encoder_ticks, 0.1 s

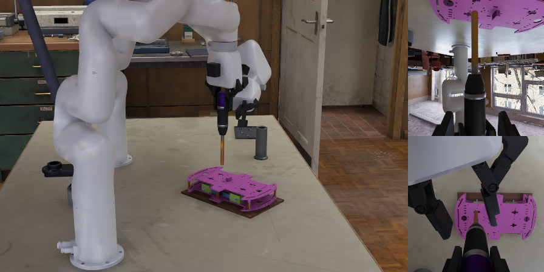R joints 32 10 19 99 -3 73 7, 401 62 269, -1 -1 -100, 69 -72 0, 31. L joints 43 25 -49 115 68 113 34, 428 107 230, -48 -84 -26, 87 -50 0, 50. Camera 208 -1636 709, 8 95 -30, 100 -8 0
2411,2157,2260,3172,2011,2879,2133,31,2542,2329,1494,3361,2825,3333,2433,50

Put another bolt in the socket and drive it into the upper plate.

2411,2157,2260,3171,2011,2881,2133,19,2538,2331,1494,3359,2823,3337,2432,50
